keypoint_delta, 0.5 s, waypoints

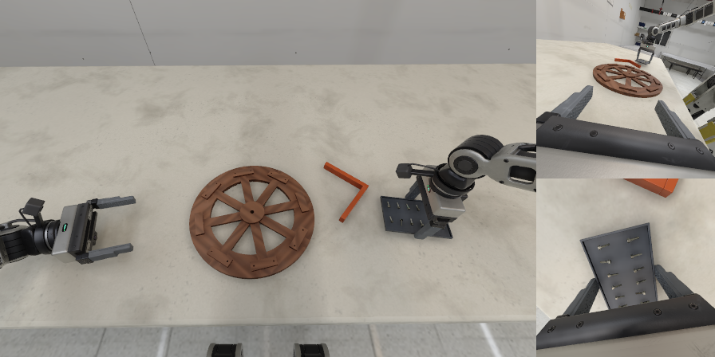R 356 517 280, 0 100 1, 14 -1 99, 96. L -309 481 241, 96 11 27, 27 0 -96, 109. Base. Head 0 53. Camera 546, 0 80 60, 100 0 0

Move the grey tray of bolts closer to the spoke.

R457498438501500510497501488 L500500500 B500500500 E500500
